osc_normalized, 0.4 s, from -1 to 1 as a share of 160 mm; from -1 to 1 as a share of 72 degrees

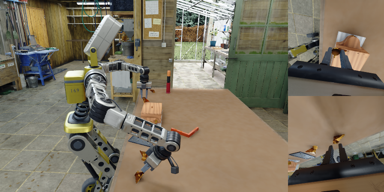R 238 -540 72, -38 42 -82, -70 -71 -4, 18. L 407 207 130, -1 1 -100, 94 -35 -1, 27. Base. Camera 65 -1239 646, 22 92 -32, 97 -23 0

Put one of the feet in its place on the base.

[0.000, 0.000, 0.000, 0.000, 0.000, 0.000, 0.67, 0.001, 0.001, -0.018, 0.000, 0.000, 0.000, 0.69, 0.000, 0.000, 0.000]
